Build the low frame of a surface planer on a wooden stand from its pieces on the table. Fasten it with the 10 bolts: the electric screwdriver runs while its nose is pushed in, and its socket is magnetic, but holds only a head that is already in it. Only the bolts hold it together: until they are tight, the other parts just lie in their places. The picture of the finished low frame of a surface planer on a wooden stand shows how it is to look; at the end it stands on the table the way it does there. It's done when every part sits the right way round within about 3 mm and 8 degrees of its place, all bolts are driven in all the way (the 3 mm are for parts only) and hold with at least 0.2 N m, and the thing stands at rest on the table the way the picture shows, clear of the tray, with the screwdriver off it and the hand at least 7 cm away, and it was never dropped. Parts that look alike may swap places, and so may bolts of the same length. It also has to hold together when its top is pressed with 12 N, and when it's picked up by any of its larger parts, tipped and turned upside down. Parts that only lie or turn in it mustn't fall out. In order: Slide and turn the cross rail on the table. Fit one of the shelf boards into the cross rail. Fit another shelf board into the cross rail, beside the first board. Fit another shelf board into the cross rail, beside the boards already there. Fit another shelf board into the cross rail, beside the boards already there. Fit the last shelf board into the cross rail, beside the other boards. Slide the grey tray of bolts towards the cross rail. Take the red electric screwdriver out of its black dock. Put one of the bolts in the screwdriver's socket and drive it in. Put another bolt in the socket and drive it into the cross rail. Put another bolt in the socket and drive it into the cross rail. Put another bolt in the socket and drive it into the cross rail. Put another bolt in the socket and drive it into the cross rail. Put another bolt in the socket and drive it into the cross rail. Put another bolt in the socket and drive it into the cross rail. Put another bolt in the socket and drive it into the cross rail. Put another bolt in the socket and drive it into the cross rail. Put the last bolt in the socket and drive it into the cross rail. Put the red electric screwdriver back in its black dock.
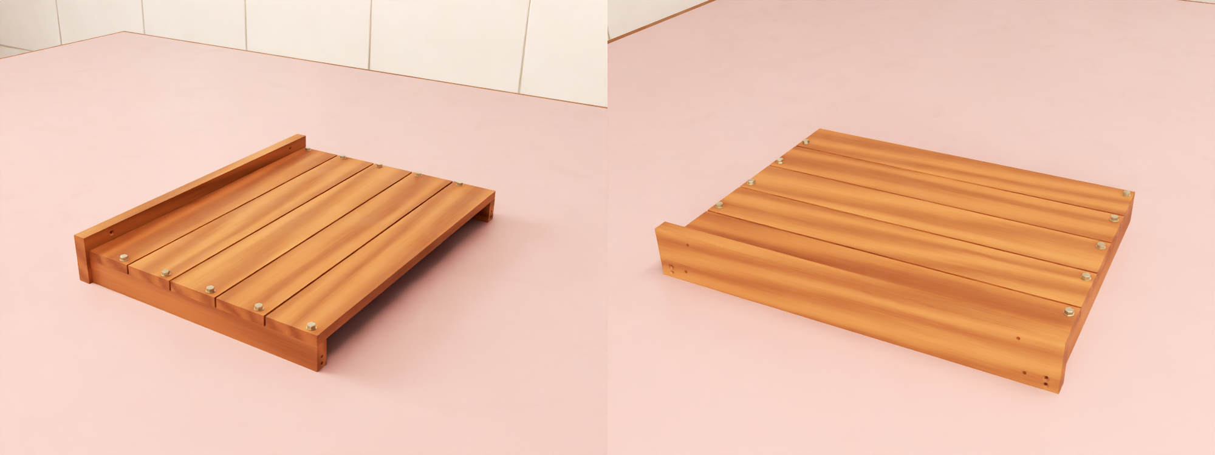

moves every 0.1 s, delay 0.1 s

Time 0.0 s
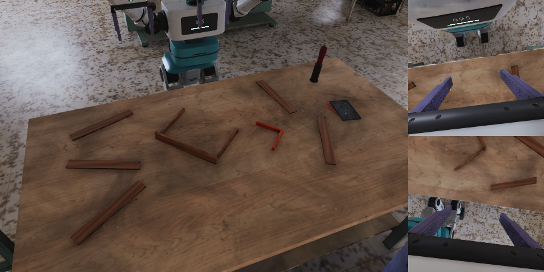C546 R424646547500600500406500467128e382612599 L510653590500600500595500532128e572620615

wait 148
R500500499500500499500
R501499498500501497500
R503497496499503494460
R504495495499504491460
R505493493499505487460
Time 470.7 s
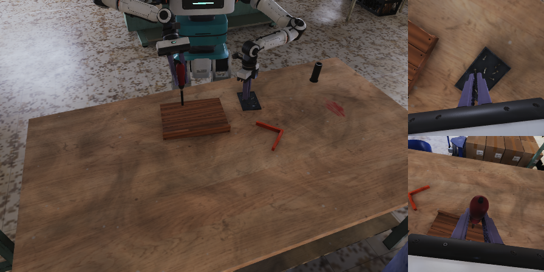C546 R475669492522573435406500467030e393610568 L552728546503600498559500580007e610658592

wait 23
L500501500
L500503500
L500506500500499500500
L500507500
L500507500500499500500e500499499
L500507500500499500500
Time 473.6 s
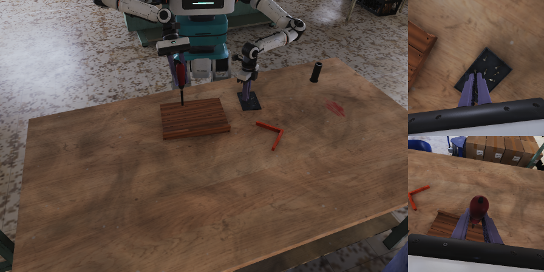C546 R475669492522573435406500467030e393610568 L551731546503600498559500581007e610659592

L500507499
L500506500
L500503500
L500501500
hold
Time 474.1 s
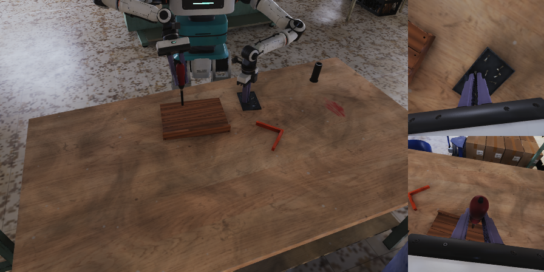C546 R475669492522573435406500467030e393611568 L551734545503600498558500581007e610659592

L500500501500500500493
hold
hold
hold
hold
hold
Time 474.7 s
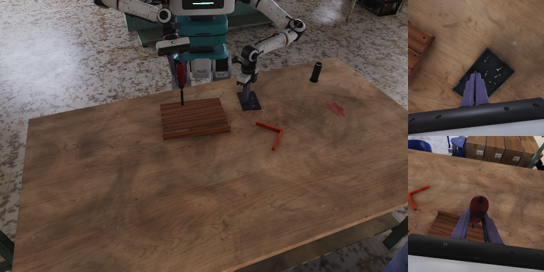C546 R475669492522573435406500467030e393611568 L551734546503600498558500581001e610659592

hold
L501499500
L501497500
L500495500
L499494500
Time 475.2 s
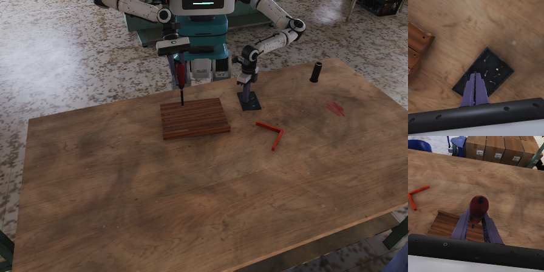C546 R475669492522573435406500467030e393611568 L552733546503600498558500581001e610659592

L500494500
L500495500
L500496500
hold
L500499500
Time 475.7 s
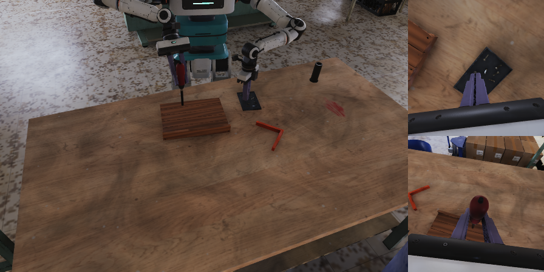C546 R475669492522573435406500467030e393611568 L552730545503600498558500581002e610658592

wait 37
L500499500500500500509
L500496500
L498491499500499502500
L494485495501497504500
L487479492501496507500
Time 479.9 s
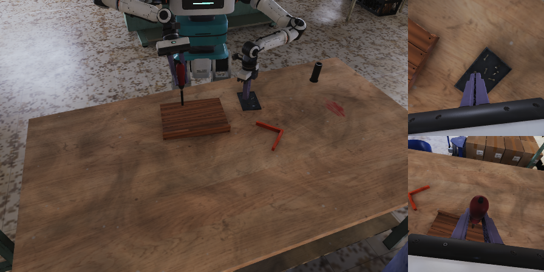C546 R475669492522573435406500467030e393611568 L551728545501600498557501582002e610657592

L480475489501495511500
L475473487502493514500
L473473485502492516500
L472475483502492516500
L470478482502492516500
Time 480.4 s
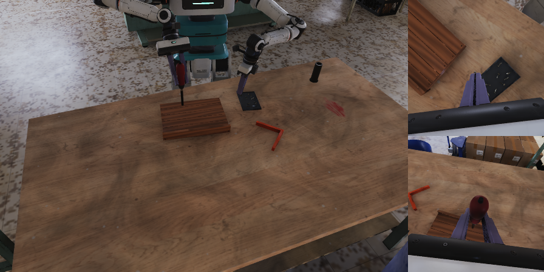C546 R475669492522573435405500467030e393611568 L540714539480598500547509588003e609656589

L470482481501492516500
L471485481501492517500e494504497
L472487482502492517500
L471488482502492517500
L472490482501492516500
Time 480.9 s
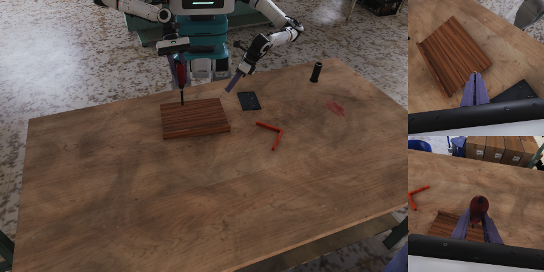C546 R475669492522573435406500467030e393610568 L524704529451587499528517594003e604658586

L473492482501492516500
L473493481502492516500
L472493481502492516500
L471493480501491517500
L473496481501491517500
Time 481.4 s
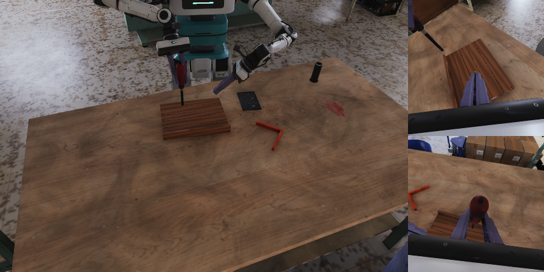C546 R475669492522573435405500467030e393610568 L508700519427568494509518598003e598665585

L474498482502492516500
L473499481502492516500
L473501480501491516500
L475504479501491516500
L476507479502492516500
